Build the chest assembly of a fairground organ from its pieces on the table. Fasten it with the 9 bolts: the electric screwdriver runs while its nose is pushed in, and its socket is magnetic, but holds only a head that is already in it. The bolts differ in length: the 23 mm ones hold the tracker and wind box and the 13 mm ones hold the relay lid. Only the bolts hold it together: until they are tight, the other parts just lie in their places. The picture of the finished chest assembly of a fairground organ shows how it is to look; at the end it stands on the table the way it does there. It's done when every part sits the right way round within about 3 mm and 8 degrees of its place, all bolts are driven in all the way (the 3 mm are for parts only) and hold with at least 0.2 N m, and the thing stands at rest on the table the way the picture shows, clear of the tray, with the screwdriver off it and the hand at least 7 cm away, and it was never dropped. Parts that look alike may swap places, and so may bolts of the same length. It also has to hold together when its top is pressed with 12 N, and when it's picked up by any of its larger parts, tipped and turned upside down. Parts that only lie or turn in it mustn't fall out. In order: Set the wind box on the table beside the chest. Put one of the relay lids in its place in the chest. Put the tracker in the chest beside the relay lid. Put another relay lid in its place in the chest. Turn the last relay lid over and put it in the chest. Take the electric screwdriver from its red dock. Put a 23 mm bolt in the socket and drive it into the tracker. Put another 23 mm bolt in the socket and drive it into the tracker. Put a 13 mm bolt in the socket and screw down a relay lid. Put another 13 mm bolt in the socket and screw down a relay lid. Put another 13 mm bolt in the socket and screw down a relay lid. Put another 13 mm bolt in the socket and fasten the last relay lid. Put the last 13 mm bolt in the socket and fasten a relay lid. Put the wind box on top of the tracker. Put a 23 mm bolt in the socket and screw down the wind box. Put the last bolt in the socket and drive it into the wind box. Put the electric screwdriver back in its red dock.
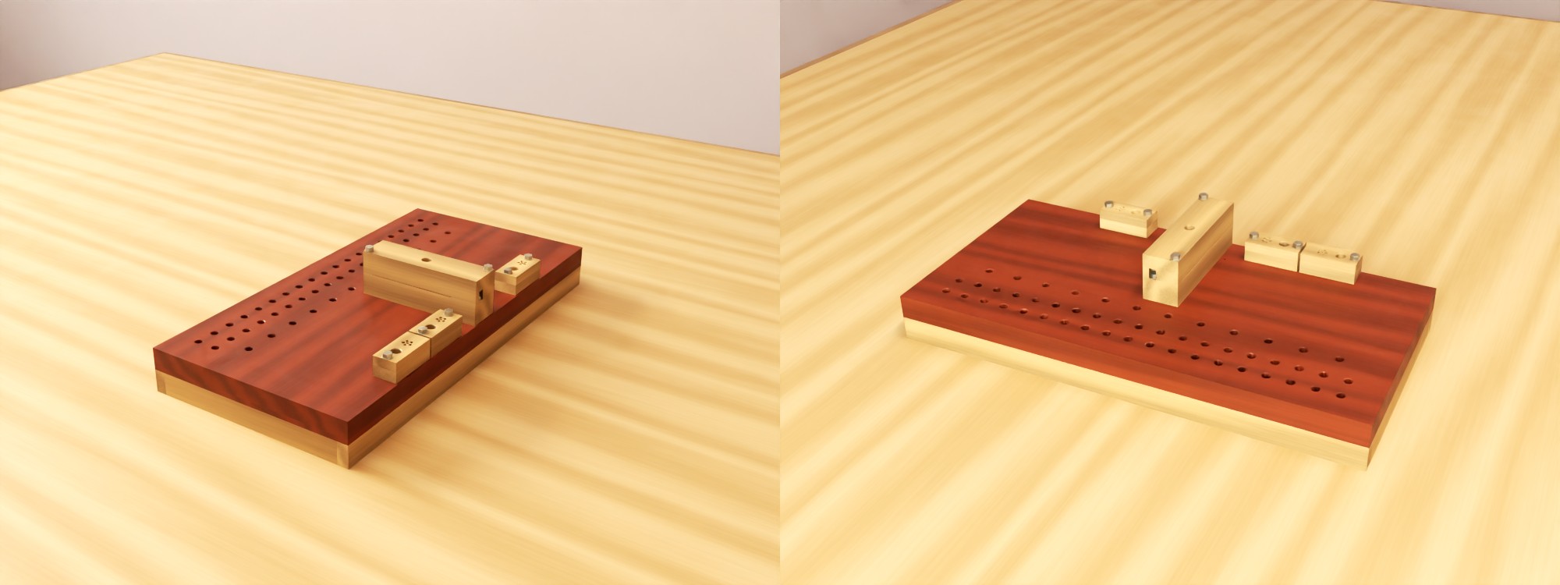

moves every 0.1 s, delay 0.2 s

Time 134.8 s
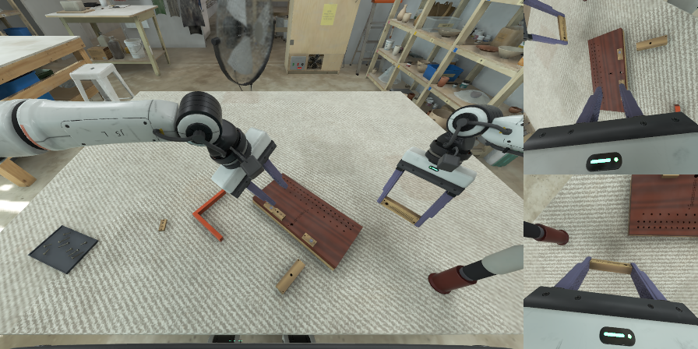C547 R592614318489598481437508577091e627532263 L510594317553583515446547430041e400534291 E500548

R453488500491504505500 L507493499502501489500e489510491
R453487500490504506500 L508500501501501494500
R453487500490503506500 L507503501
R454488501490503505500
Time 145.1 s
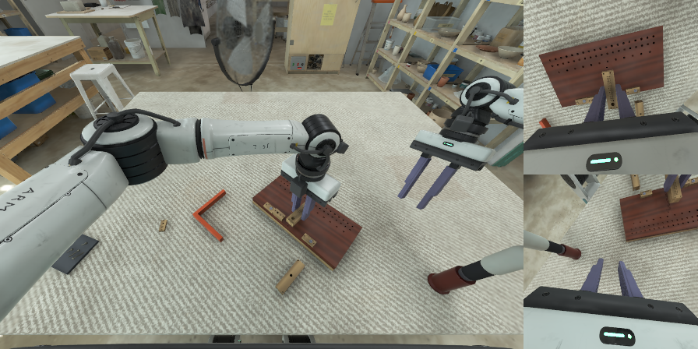C548 R599603318478591466451520585036e624531267 L528620319501600500572499430024e453543300 E500548

R544510483506500496500e513502471 L499510500
R544509481505499496500 L499506500
R543506481505499496500
R543507478505500497500
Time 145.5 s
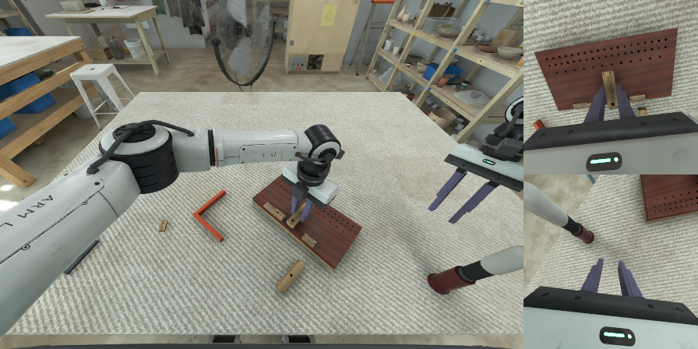C548 R619608311484595473451516586036e631532255 L528626320499600500574500433024e455546299 E500548

R542509477505500497500
R541510477505500496500
R541509477505499496500
R541508476505499496500
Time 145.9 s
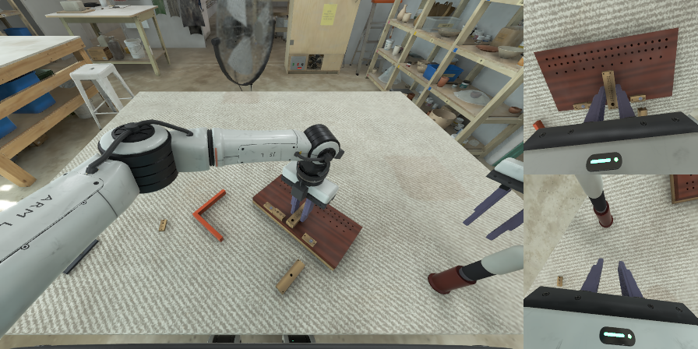C548 R638611301488597481451511587036e635534242 L528626321500600500574500433024e455546299 E500548

R541508475506500496500
R540507475505500496500
R539507475505500496500
R538508476505500496500
